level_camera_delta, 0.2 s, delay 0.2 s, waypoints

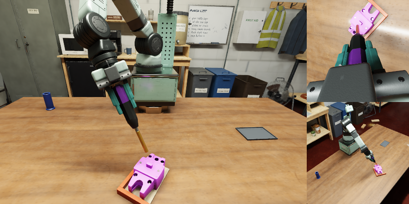R -73 193 394, 41 88 -24, -87 30 -39, 32. Camera 1187, 1 41 91, 100 -3 0

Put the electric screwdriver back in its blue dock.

R409462581510521510468
